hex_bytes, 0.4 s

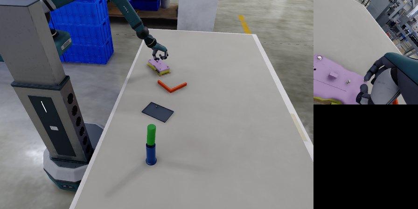R 24 706 1240, 0 100 -1, 97 0 23, 3, tips 17 34 106, 18 60 108, 7 43 74. Base. Camera 1551, 0 66 75, 100 0 0

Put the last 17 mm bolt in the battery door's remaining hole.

3F96BD8837ED7C4973F7B800800800800800800800800800800800800
